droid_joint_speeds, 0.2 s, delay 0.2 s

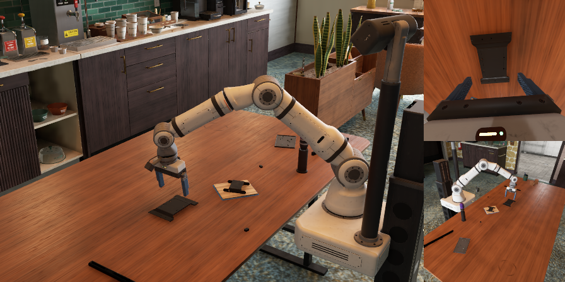R joints -35 43 77 -9 66 -51, 586 326 87, 0 -18 -98, 100 0 0, 104. Torso joints 380. Base. Camera -446 1516 930, 54 -75 -39, -81 -58 0

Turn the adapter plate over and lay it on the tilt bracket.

[0.01, 0.00, 0.04, 0.01, -0.07, -0.01, 0.05, 0.000, 0.000, 0.000, 0.00]
